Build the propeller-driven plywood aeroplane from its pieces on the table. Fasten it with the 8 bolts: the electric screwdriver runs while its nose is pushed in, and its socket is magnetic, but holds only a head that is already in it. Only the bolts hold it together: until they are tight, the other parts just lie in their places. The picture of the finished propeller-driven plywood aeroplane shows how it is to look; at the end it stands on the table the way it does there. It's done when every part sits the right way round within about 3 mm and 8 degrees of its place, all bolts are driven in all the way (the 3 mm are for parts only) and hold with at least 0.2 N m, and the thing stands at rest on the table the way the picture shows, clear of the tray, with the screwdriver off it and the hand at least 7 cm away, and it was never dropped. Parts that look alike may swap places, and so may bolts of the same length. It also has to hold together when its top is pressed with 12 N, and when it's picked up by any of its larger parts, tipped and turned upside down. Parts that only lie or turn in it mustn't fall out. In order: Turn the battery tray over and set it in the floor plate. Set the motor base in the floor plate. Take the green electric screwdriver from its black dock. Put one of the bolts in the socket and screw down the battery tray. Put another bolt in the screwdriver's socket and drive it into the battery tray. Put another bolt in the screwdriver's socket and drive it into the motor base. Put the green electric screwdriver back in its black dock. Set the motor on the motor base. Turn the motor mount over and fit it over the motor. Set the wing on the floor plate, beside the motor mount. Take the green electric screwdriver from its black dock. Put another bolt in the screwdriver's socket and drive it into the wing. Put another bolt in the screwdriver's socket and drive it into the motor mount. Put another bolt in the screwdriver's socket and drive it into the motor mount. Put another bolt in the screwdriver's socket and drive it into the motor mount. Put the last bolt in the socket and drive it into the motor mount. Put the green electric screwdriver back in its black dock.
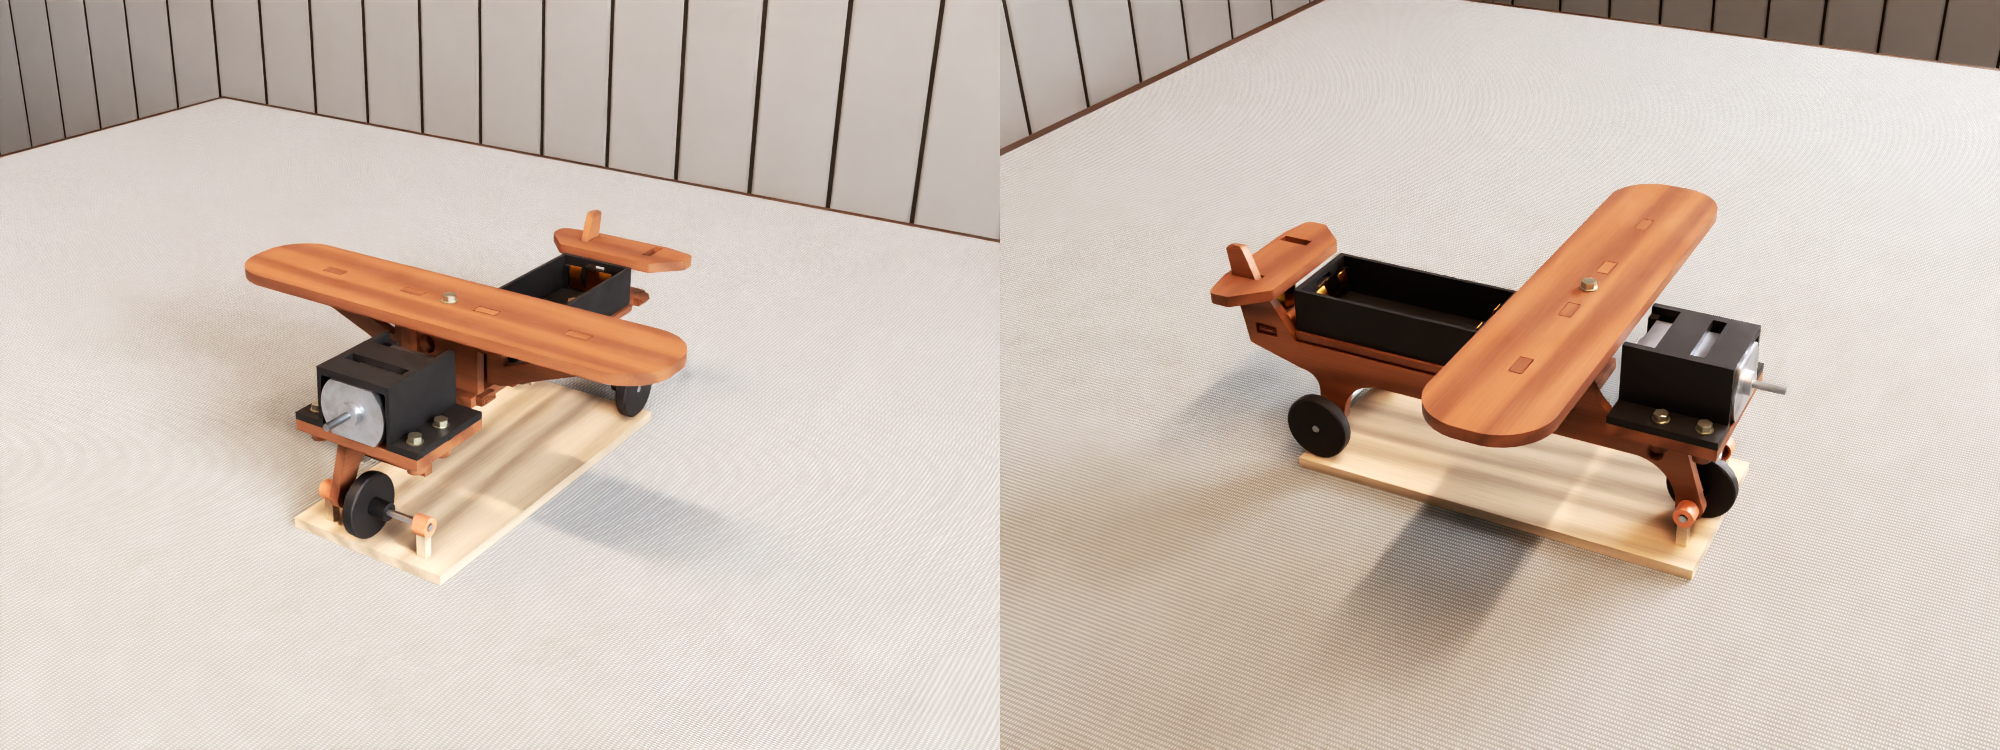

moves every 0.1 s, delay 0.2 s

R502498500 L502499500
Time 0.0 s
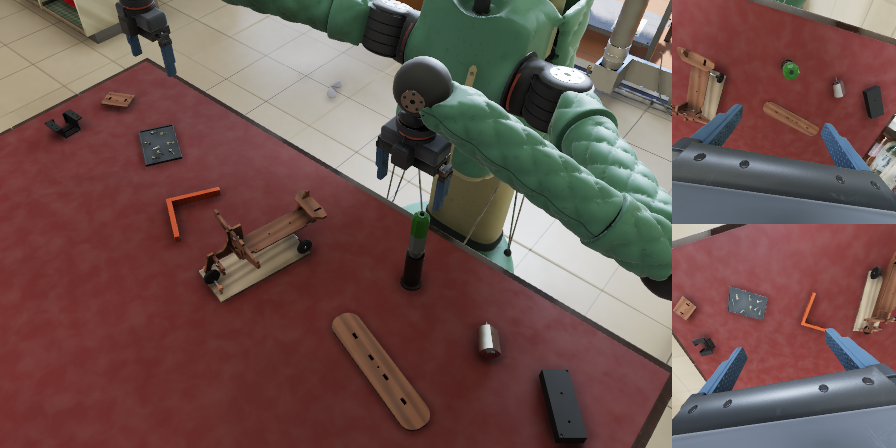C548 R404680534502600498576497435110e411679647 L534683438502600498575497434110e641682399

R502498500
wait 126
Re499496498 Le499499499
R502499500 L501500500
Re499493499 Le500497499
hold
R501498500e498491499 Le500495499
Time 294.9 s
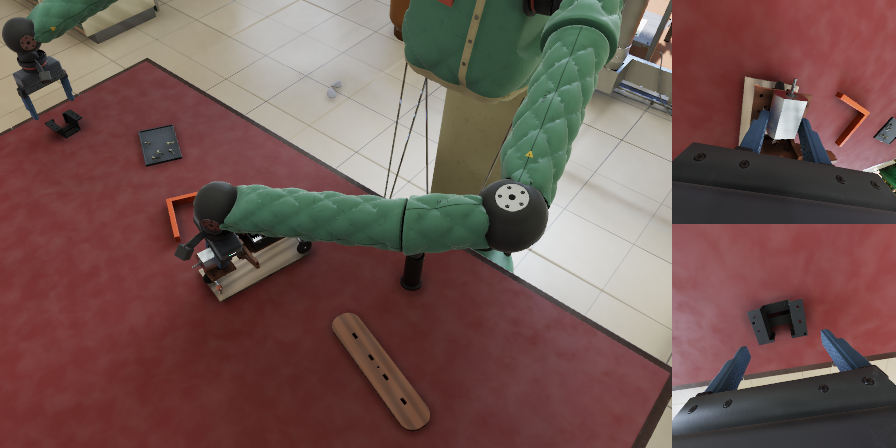C548 R310747582499600498438497422099e413660653 L441741450480594527445467577042e575669414

L501498500
hold
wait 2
R502498500
hold
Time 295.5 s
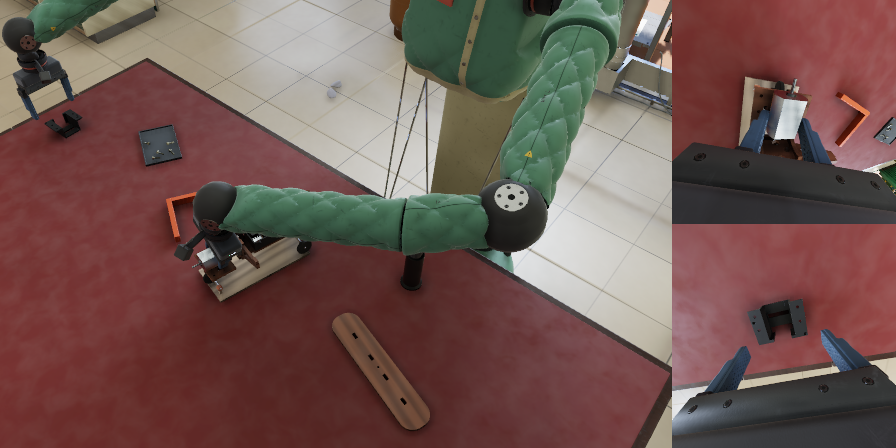C548 R310747582499600498438497422099e413660653 L441741450481594526445467577042e575669414

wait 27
L501498499
hold
L501497499499500501500
L500498500
hold
L501498500
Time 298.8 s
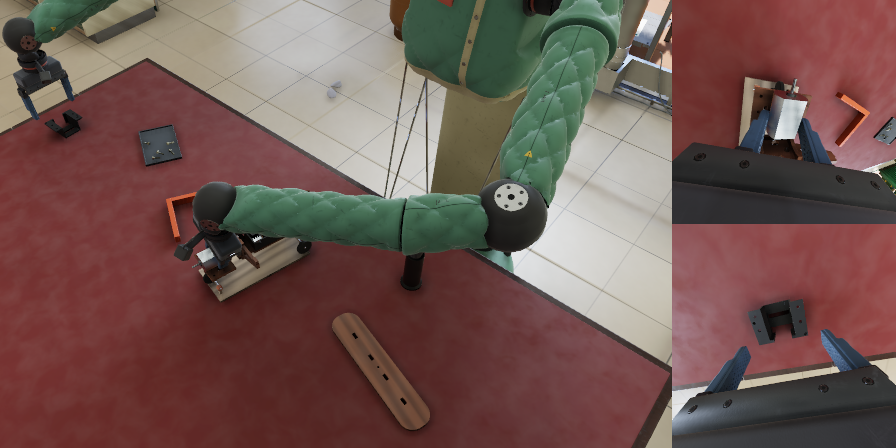C548 R310747582499600498438497422099e413660653 L441741450480594526445467577042e575669414

hold
hold
hold
L502499500
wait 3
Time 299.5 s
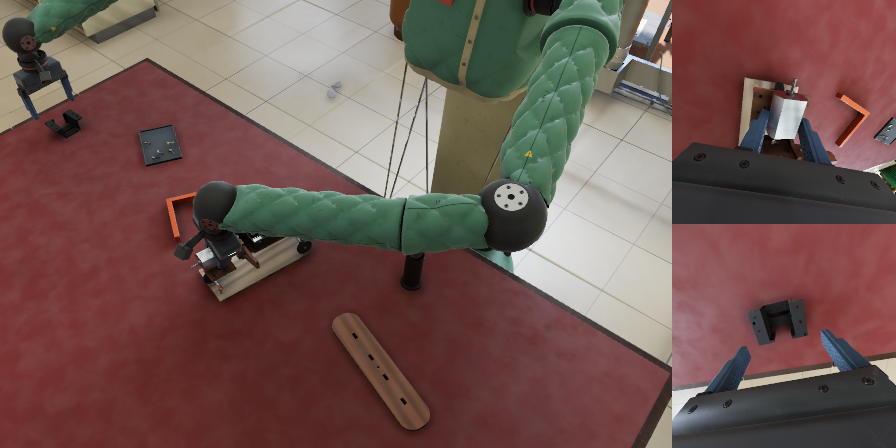C548 R310747582499600498438497422099e413660653 L440741450480594526445467577042e575669415

hold
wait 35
L501497501
hold
hold
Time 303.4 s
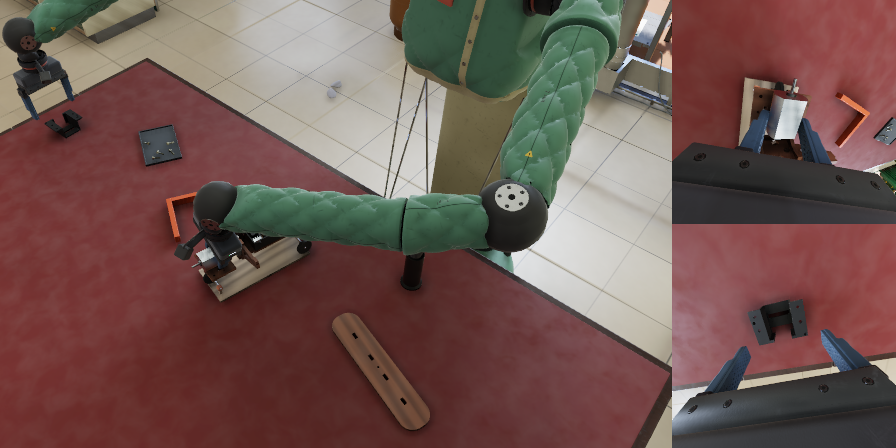C548 R310747582499600498438497422099e413660653 L441741450480594526445467577042e575669414

hold
L502497500
hold
L501497500
hold
L501497499
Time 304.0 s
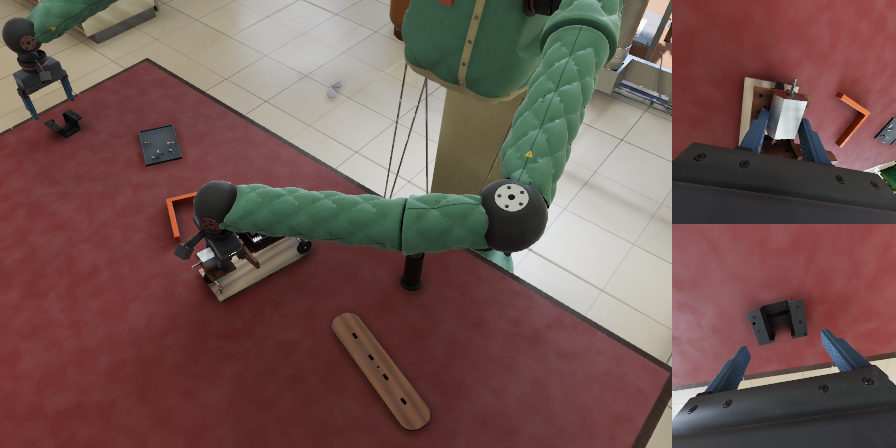C548 R310747582499600498438497422099e413660653 L441742450480595526445467577042e575669414

hold
L501498500
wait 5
L501498499
hold
hold
hold
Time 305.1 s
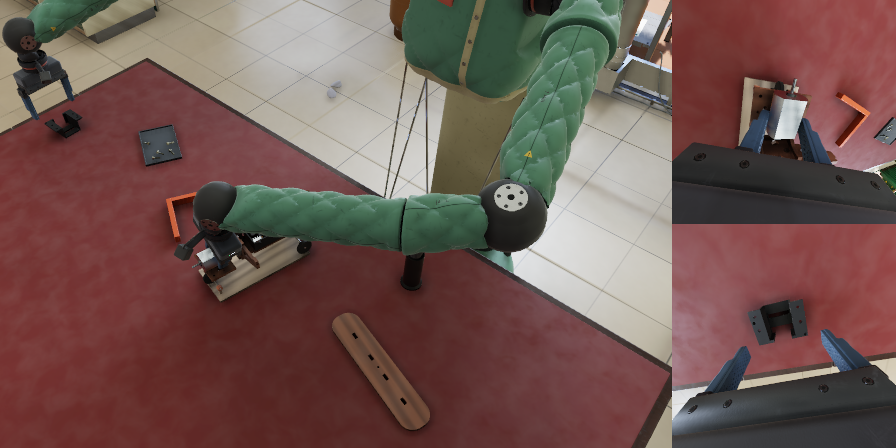C548 R310747582499600498438497422099e413660653 L441742450480594526445467577042e574669415

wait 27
L501499500500500500514
L501499500500500500506
hold
hold
L502498500
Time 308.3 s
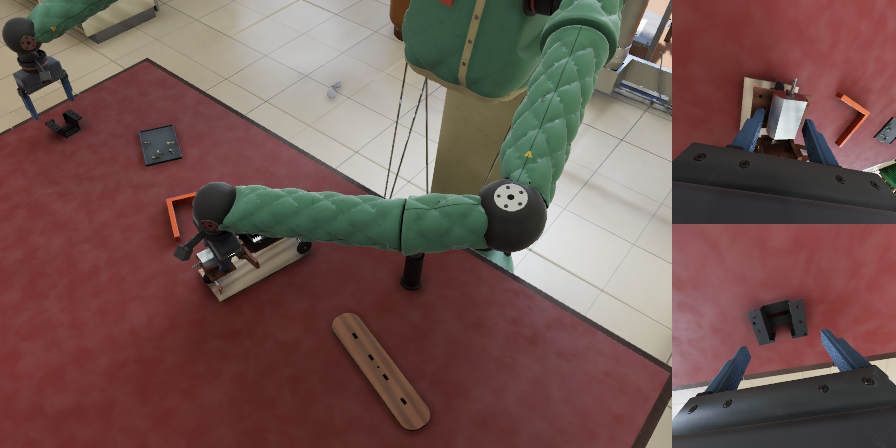C548 R310747582499600498438497422099e413660653 L440742450480594527445467577052e574670415

hold
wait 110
R502499501 L501497500
R503503501 L502495499
R504509501500500501500 L503492499
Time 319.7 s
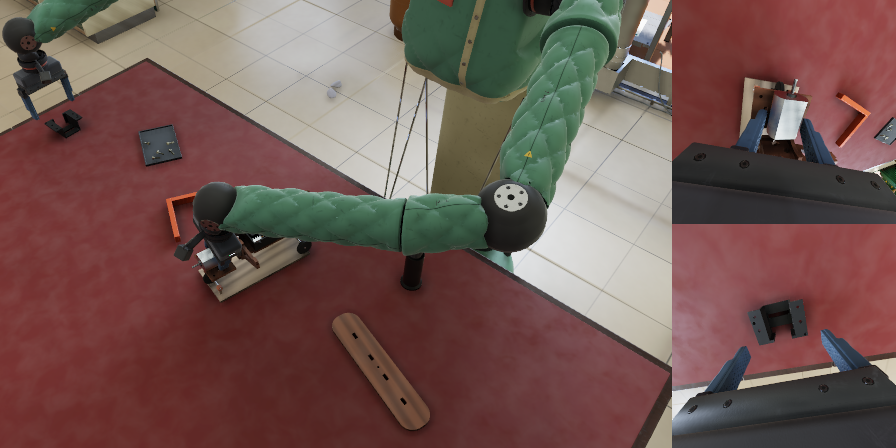C548 R310747582499600498438497422099e413660653 L441742450480594526445467577048e574670415

R504516501 L504488498
R503518502 L504486497
R502515501 L503486497
R501511500 L503488498
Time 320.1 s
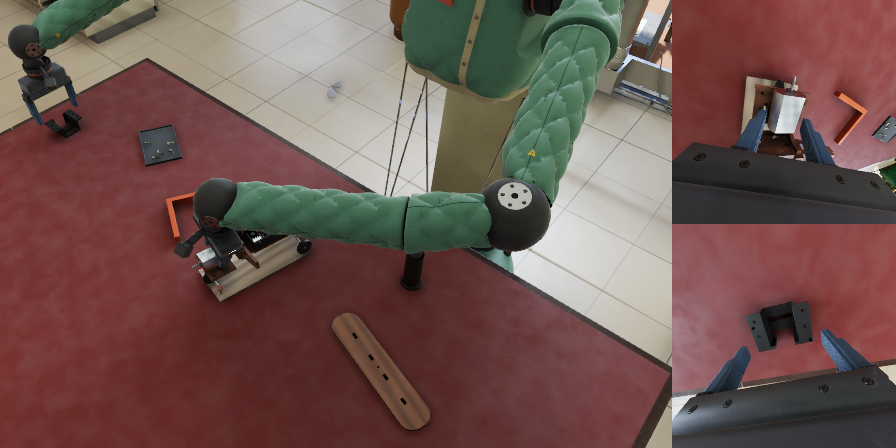C548 R311753583498600498438497422099e413661653 L441738449480594526445467577048e575668414

R501506500 L503491498
R502501501 L502494499
hold
hold
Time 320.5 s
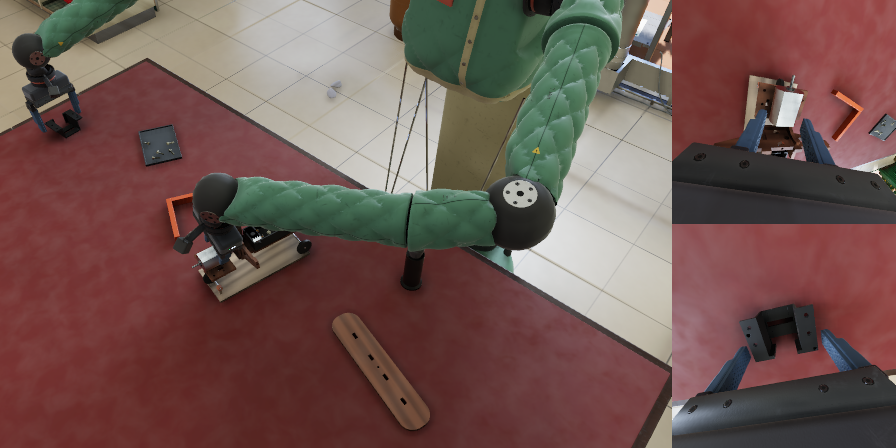C548 R311758583498600498438497422099e413664652 L442734448480594526445467577048e576666413

R501498500500500501472
hold
hold
R501497500 L502498500
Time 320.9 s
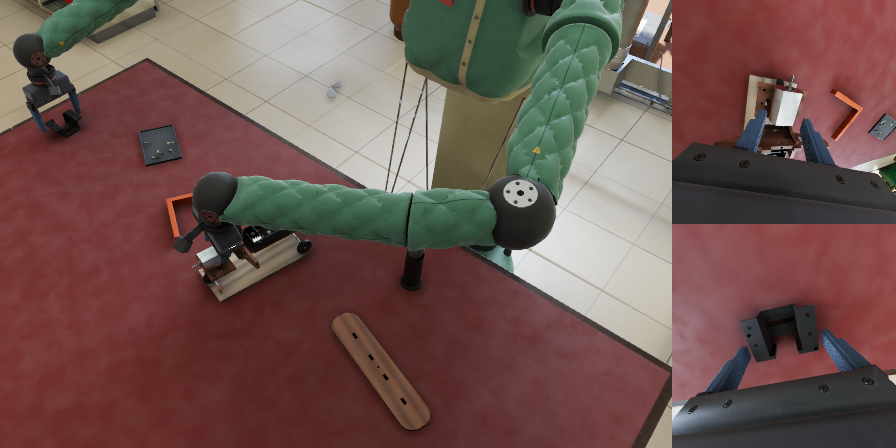C548 R311758583497600498438497422093e413664652 L442734448480594526445467577048e576666413

hold
hold
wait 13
R502495500
R502492500 L501497500
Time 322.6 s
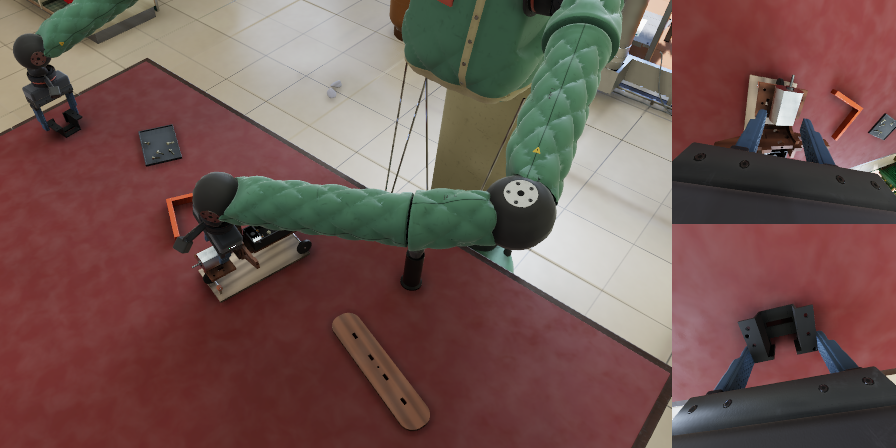C548 R311758583497600498438496422082e413664652 L442734448480594526445467577048e576666413

R505487498500502499500 L501494500
R511481494499504498500 L502492500
R519476489497508496500 L503490501501499501500
R527474483495513493500 L504488501502497501500
